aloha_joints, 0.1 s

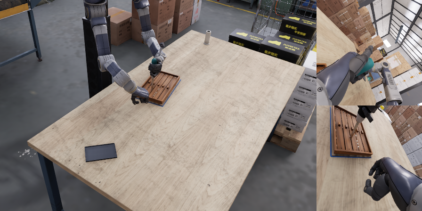R joints 32 40 1 61 37 -102 -87, 519 -358 62, 0 0 -100, 48 88 0, 4, tips 18 33 106, 18 61 108, 6 44 75, -10 40 66, -21 39 60. L joints -5 20 -37 70 130 -32 -18, 450 -207 212, -28 -93 23, -96 29 -2, 0, tips 65 -97 78, 21 -42 86, 5 -34 76, -11 -31 69, -30 -51 77. Torso joints 575. Base. Camera 1277 -1450 1115, -40 68 -62, 83 55 7
[-0.093, 0.357, -0.653, 1.223, 2.262, -0.562, -0.315, 0.00, 0.065, -0.097, 0.078, 0.021, -0.042, 0.086, 0.005, -0.034, 0.076, -0.011, -0.031, 0.069, -0.030, -0.051, 0.077, 0.559, 0.705, 0.022, 1.061, 0.646, -1.772, -1.517, 0.04, 0.018, 0.033, 0.106, 0.018, 0.061, 0.108, 0.006, 0.044, 0.075, -0.010, 0.040, 0.066, -0.021, 0.039, 0.060, 0.575, 0.000, 0.000, 0.000]

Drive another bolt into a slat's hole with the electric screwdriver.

[-0.093, 0.357, -0.653, 1.224, 2.261, -0.561, -0.314, 0.00, 0.065, -0.095, 0.080, 0.021, -0.042, 0.080, 0.005, -0.036, 0.072, -0.011, -0.032, 0.067, -0.030, -0.051, 0.077, 0.559, 0.705, 0.022, 1.061, 0.646, -1.772, -1.518, 0.04, 0.017, 0.034, 0.106, 0.018, 0.060, 0.108, 0.006, 0.044, 0.075, -0.010, 0.040, 0.066, -0.021, 0.039, 0.060, 0.575, 0.000, 0.000, 0.000]
